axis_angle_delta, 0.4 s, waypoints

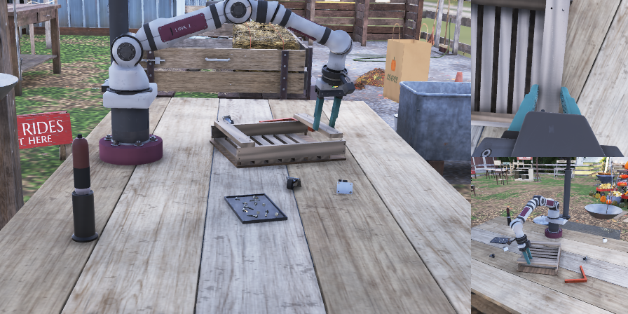R 532 76 79, -8 25 -97, 95 30 0, 37. Camera 271 -1607 475, 1 96 -28, 100 0 2

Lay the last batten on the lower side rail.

position: 0.1 0.0 -0.6; rotation: 0.00 0.00 1.00 0.5; gripper: 2.9
